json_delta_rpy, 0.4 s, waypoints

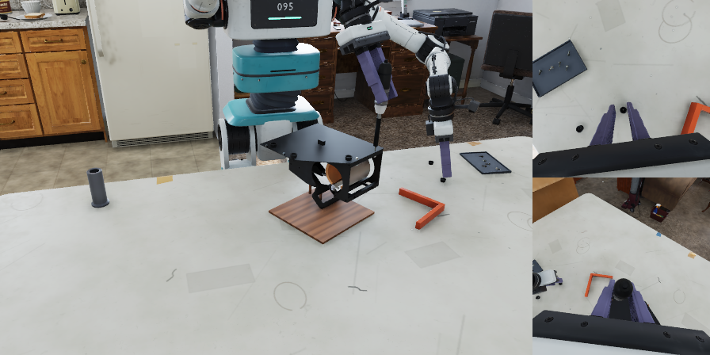R 598 120 332, 46 28 -84, 51 -86 0, 30. L 461 420 37, 11 21 -97, 87 -49 -1, 27. Base. Camera 1528 -378 659, -86 20 -47, 23 97 0

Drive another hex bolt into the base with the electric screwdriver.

{"right": {"position": {"x": -0.4, "y": 0.1, "z": -2.6}, "rotation": {"roll": 0.0, "pitch": 0.2, "yaw": -0.2}, "grip": 0.01}, "left": {"position": {"x": -0.3, "y": -0.5, "z": 0.0}}, "base": {"forward": -0.4, "left": 0.0, "turn_left": 0.0}}
